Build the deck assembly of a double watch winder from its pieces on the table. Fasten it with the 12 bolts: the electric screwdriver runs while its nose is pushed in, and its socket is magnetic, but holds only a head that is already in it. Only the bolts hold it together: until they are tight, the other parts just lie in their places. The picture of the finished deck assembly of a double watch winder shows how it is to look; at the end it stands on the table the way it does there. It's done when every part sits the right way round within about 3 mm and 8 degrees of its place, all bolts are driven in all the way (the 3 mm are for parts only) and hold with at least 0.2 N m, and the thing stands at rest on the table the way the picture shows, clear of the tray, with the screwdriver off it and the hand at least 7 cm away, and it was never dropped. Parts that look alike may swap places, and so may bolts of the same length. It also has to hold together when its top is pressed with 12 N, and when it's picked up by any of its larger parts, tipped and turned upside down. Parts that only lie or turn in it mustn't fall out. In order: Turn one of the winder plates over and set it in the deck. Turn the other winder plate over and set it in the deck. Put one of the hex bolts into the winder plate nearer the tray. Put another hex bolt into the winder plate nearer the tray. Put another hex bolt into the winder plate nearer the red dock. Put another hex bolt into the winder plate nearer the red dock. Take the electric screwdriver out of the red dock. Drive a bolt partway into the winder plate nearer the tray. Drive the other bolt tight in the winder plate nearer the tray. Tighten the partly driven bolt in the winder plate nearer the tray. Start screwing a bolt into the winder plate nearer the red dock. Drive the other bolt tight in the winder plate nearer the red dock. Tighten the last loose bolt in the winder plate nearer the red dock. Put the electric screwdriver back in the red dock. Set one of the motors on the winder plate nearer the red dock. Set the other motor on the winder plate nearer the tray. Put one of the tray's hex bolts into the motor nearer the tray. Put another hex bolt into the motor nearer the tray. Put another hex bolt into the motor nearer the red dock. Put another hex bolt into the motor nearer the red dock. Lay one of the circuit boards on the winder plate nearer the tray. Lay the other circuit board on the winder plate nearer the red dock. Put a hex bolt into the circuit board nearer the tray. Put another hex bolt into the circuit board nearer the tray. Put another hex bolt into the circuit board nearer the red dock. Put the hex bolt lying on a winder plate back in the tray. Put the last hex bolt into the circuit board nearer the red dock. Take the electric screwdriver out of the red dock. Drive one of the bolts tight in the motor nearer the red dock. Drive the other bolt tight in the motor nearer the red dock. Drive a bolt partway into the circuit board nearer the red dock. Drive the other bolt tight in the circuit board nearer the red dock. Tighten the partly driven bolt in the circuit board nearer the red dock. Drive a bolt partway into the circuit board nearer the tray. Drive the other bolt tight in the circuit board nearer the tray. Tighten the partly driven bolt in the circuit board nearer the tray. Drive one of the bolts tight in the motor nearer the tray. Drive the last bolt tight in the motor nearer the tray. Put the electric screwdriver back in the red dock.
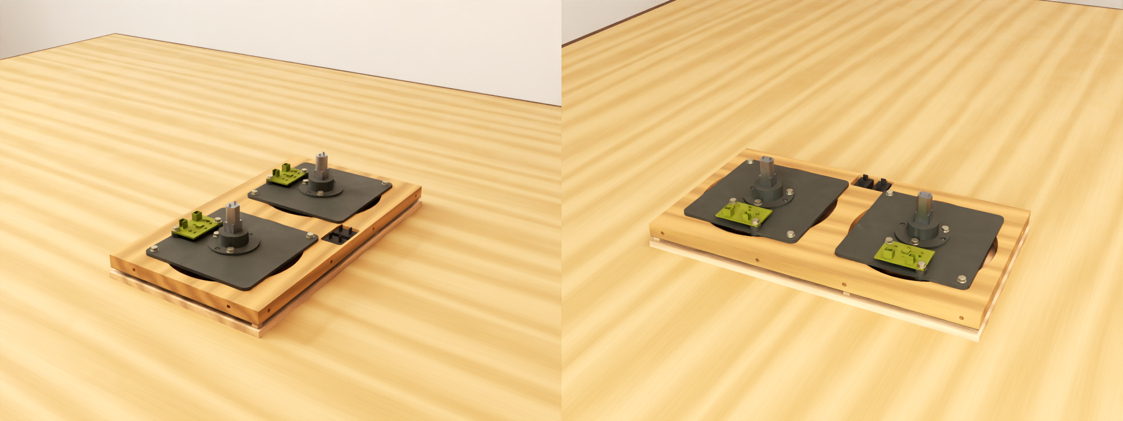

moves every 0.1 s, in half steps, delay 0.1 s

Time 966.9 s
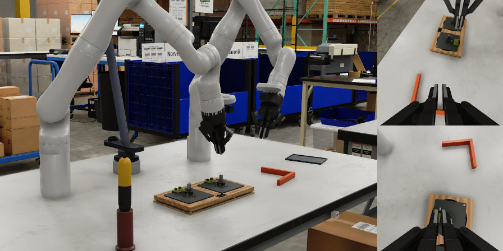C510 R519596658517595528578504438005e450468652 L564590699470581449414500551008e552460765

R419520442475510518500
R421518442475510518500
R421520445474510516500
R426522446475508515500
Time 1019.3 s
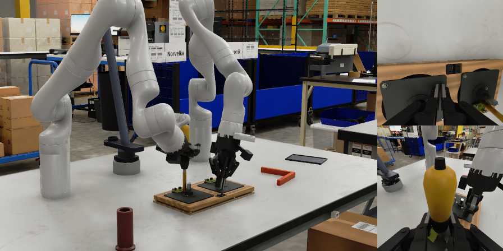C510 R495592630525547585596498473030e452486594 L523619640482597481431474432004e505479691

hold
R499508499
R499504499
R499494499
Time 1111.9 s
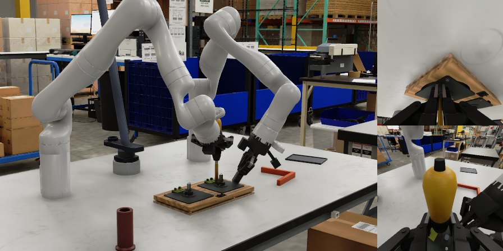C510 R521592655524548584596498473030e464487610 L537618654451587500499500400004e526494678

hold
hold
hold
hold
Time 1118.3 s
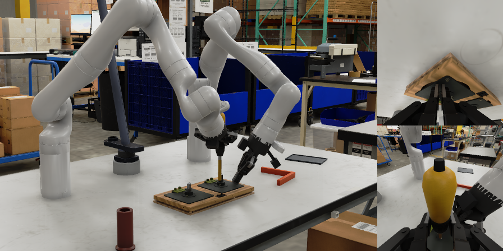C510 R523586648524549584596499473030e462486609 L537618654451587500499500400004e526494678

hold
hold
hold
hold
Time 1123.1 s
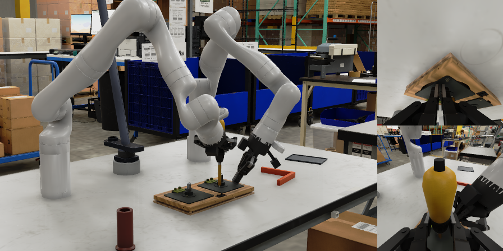C510 R523591648525549584596498473030e464489607 L537618654451587500499500400004e526494678

R499514499
hold
hold
R499514501
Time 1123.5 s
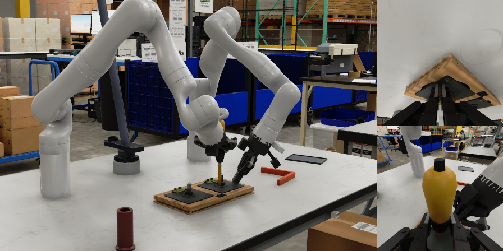C510 R523591648525549584596498473030e464489606 L537618654451587500499500400004e526494678

hold
R497514500
hold
R499516499
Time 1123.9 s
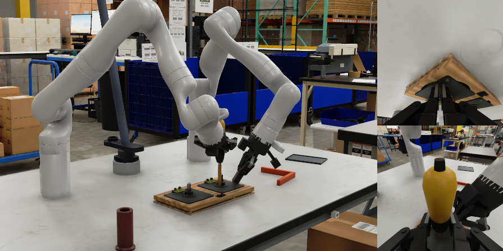C510 R523591648525549584596498473030e464489607 L537618654451587500499500400004e526494678

hold
R499516499
hold
hold
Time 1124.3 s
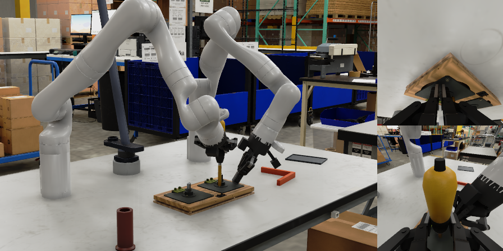C510 R523592648524549584596499473030e464490606 L537618654451587500499500400004e526494678

hold
hold
hold
hold
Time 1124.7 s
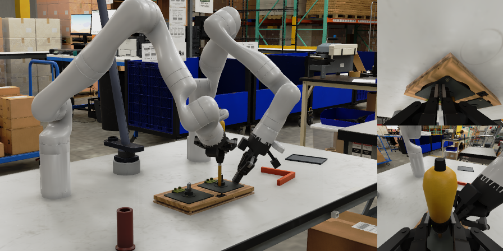C510 R523592648524549584596499473030e464490606 L537618654451587500499500400004e526494678

hold
hold
hold
hold
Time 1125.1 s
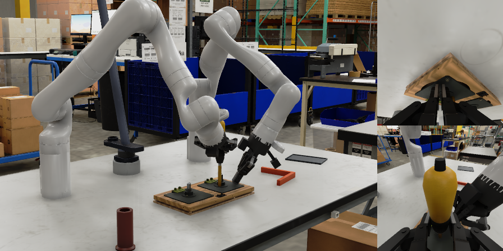C510 R523592648525549584596499473030e464490606 L537618654451587500499500400004e526494678

hold
hold
hold
hold
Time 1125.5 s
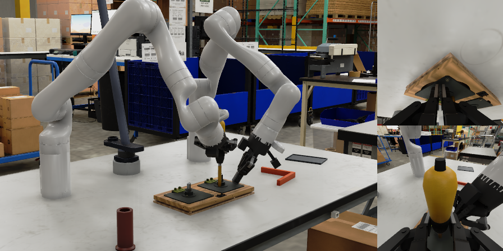C510 R523592648525549584596499473030e465490606 L537618654451587500499500400004e526494678

hold
hold
hold
hold
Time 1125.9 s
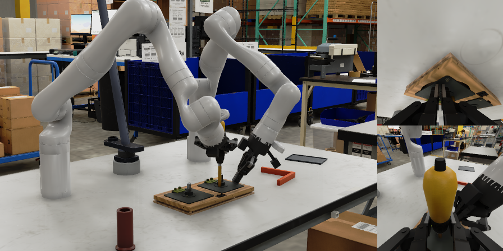C510 R523592648524549584596499473030e465490606 L537618654451587500499500400004e526494678

hold
hold
hold
hold
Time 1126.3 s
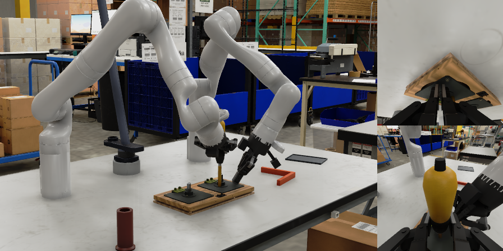C510 R523592648524549584596499473030e465490606 L537618654451587500499500400004e526494678

hold
hold
hold
hold
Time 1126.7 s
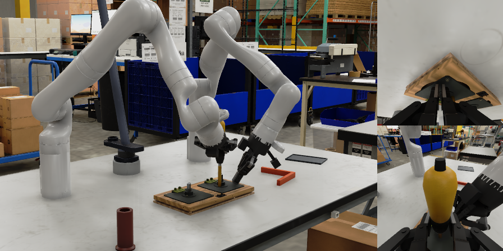C510 R523592648524549584596499473030e465490606 L537618654451587500499500400004e526494678

hold
hold
hold
hold
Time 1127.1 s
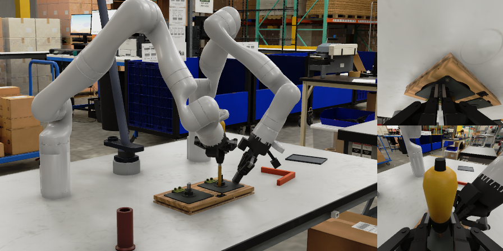C510 R523592648524549584596499473030e465490606 L537618654451587500499500400004e526494678

hold
hold
hold
hold
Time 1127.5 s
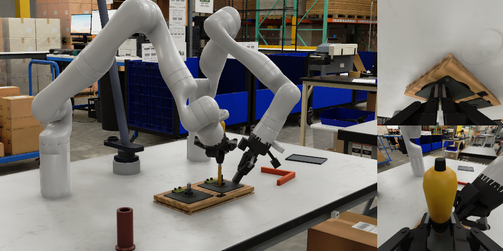C510 R523592648524549584596499473030e465490606 L537618654451587500499500400004e526494678

hold
hold
hold
hold
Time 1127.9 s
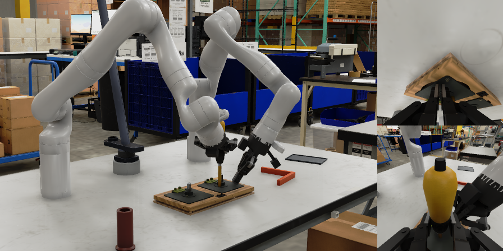C510 R523592648524549584596499473030e465490606 L537618654451587500499500400004e526494678

hold
hold
hold
hold
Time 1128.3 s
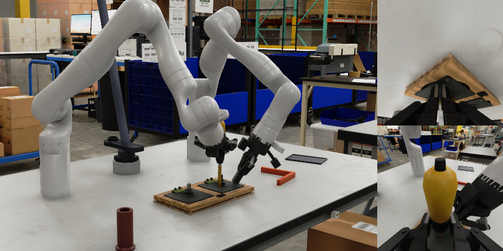C510 R523592648524549584596499473030e465490606 L537618654451587500499500400004e526494678

hold
hold
hold
hold
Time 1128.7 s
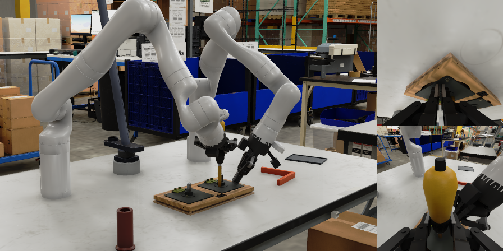C510 R523592648524549584596499473030e465490606 L537618654451587500499500400004e526494678

hold
hold
hold
hold
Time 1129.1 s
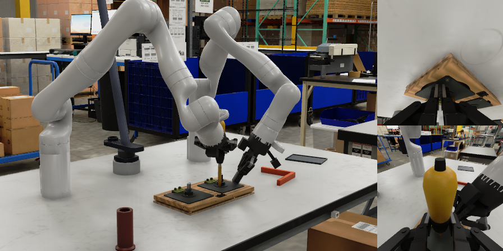C510 R523592648524549584596499473030e465490606 L537618654451587500499500400004e526494678

hold
hold
hold
hold
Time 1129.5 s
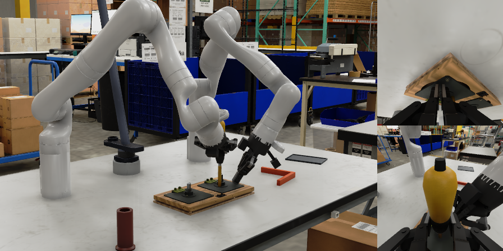C510 R523592648524549584596499473030e465490606 L537618654451587500499500400004e526494678

hold
hold
hold
hold
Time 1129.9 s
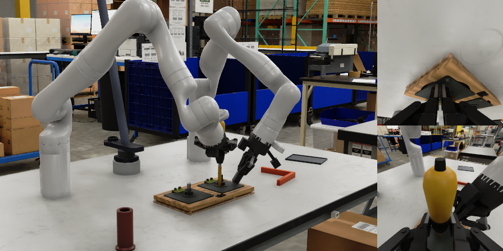C510 R523592648524549584596499473030e465490606 L537618654451587500499500400004e526494678

R497508497
R497502497
R499490499
R499478499
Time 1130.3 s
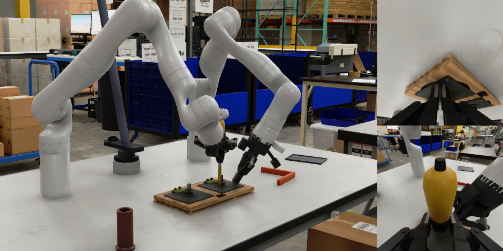C510 R523591648524549584596499473030e464489607 L537618654451587500499500400004e526494678

R499454499
R497430497 L500512503
R489434483499504501500 L501506504
R477446464499510501500e460462510 L501498504
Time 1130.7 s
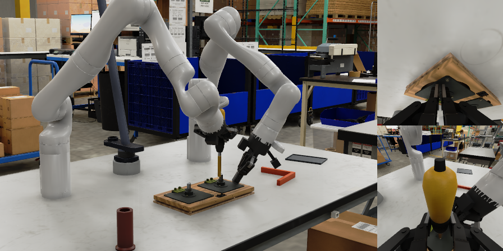C510 R522580646525550583596499472030e458482610 L537618654451587500499500400004e526494678

R465464436499518501500 L504480504
R456478423499520501500 L506460503500500500505e491480514
R451488412497524503500 L517444506
R449486413496524501500 L529446519501500501519
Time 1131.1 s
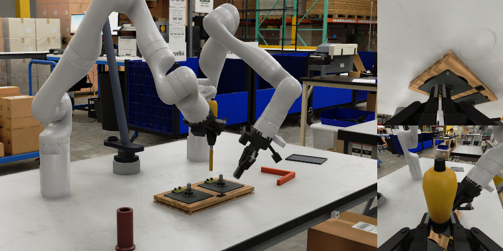C510 R513574631537552577590500457030e447475608 L539611656451587501499500400009e525490681

R449486416496524501500 L550448536500500500500
R449490416497524503500 L559456552500500500515
R449490416499524501500 L567458560e537482525
R451488418499524501500 L570460566501500501512
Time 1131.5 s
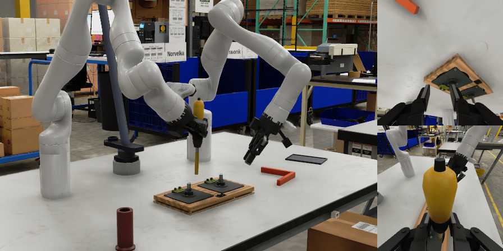C510 R502572613550554568581499441030e437470604 L551601665451587500499500400039e531485688

R449488416499524501500 L570460569
R447488413500524500500 L568462570
R445488412500526500500 L567464566500502500504
R447486413500526500500 L564468563
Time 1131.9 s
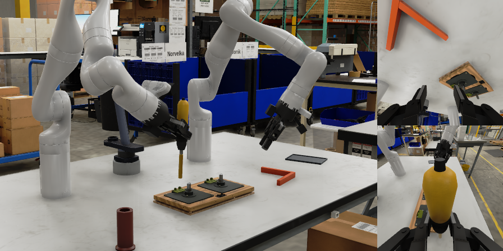C510 R490569594561555557568499427030e428468600 L566592680451587501499500400056e541481694

R448486415499524499500 L551474549e531500515
R448490412500524497500 L533484532
R448490412501524499500 L514494515
R447492413501526499500e478510471
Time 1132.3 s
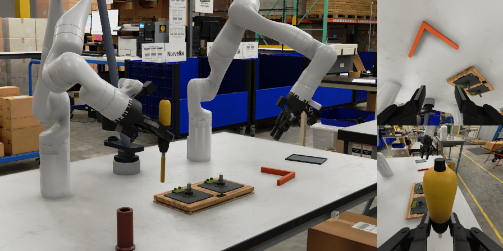C510 R479567575571554545554499416030e421469595 L574588688451587501498500400055e546481697

R449490413502526496500
R452488413502524496500
R452486413502524496500
R451488415502524496500
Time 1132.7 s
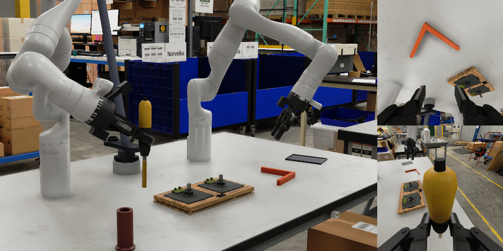C510 R468565557580552531537499407030e416471589 L574588688451587501498500400055e546481697

R455500425502522496500
R465516442502518496500
R480538464
R489556485501504499500
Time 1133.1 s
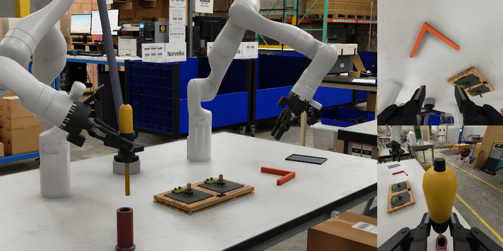C510 R461568544584550521525499403030e412476581 L574588688451587501498500400055e546481697

R499566499
R501568501500502500500
R503566503
R500564503e513536466
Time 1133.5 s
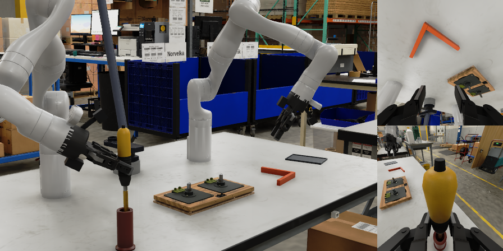C510 R461583544585549521525499403030e413483573 L574588688451587501498500400055e546481697

R499556501
R499546501
R499534499
R499526499
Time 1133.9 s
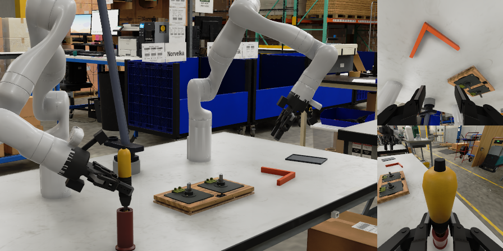C510 R460593544585549521524499403030e414490567 L574588688451587501498500400055e546481697

R500518500
R500514500
R500510500
R500506500
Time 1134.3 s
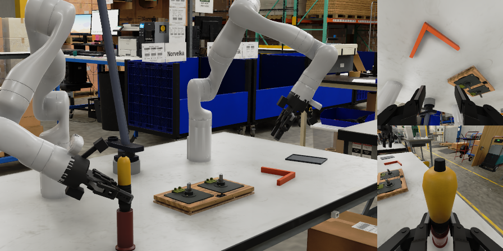C510 R460597544584549521524499403030e414492565 L574588688451587501498500400055e546481697

hold
R500502500
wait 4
R500504500500500500525
hold
hold
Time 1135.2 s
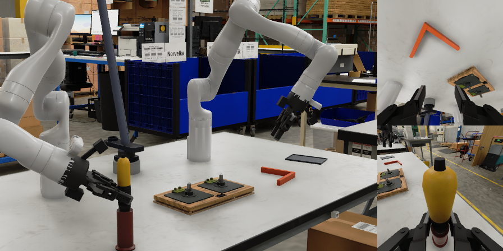C510 R460597544584549521524499403053e414492565 L574588688451587501498500400055e546481697

hold
hold
R499496499
R493494498
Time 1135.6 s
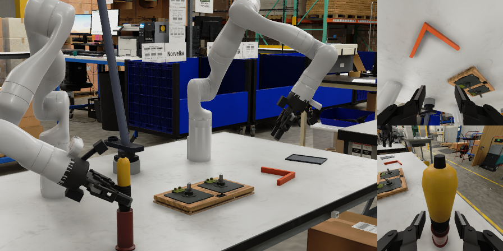C510 R460597544584549521524499403055e414492565 L574588688451587501498500400055e546481697

R482490495
R471484492
R458474490
R447468487
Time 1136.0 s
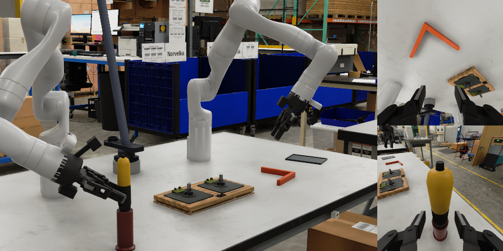C510 R454593542584549521524499403055e410491566 L574588688451587501498500400055e546481697

R443466485
R445468485
R461476490
R476486495
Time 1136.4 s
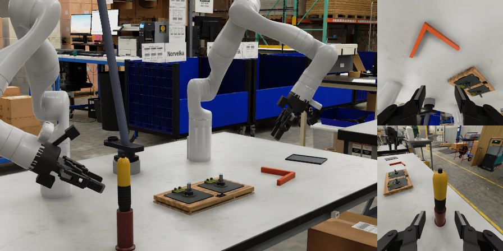C510 R443587539584550521524499403055e404488566 L574588688451587501498500400055e546481697

R492494497
hold
hold
hold
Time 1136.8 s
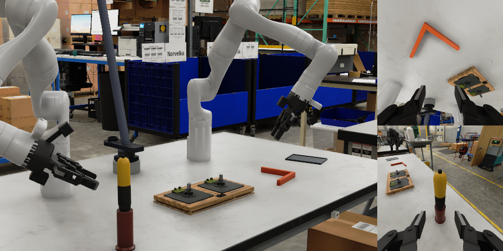C510 R442586539584549521524499403055e403488566 L574588688451587501498500400055e546481697

hold
hold
hold
hold
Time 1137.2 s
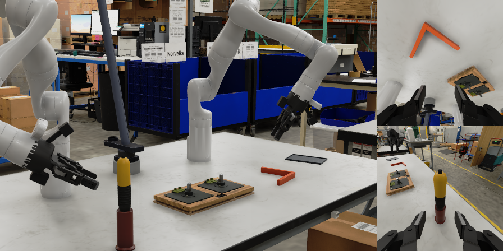C510 R442586539584549521524499403055e403488566 L574588688451587501498500400055e546481697

hold
hold
hold
hold
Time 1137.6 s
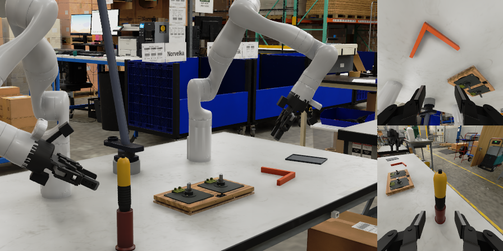C510 R442586539584549521524499403055e403488566 L574588688451587501498500400055e546481697

done
